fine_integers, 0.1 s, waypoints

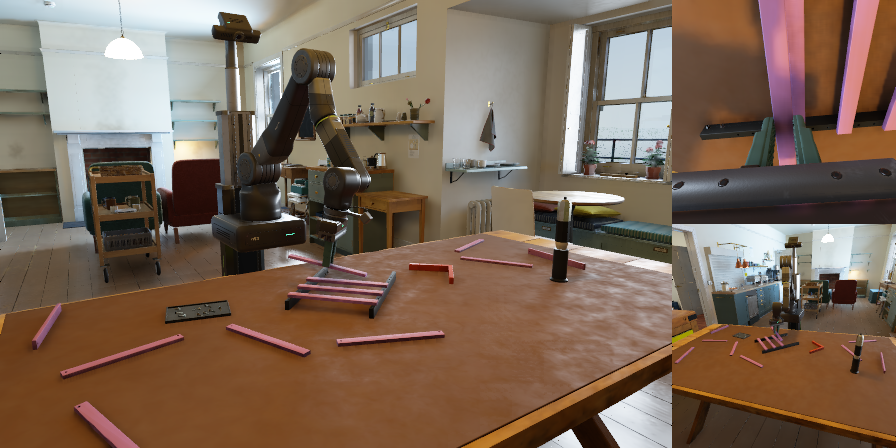R 528 0 78, -12 -12 -98, 67 -75 1, 19. Base. Camera 1589 -623 415, -84 51 -19, 52 85 -1
52787,13,7831,28616,10891,-2454,1866,0,0,0

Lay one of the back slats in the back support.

54347,1526,7339,28615,10891,-2453,0,1,0,0
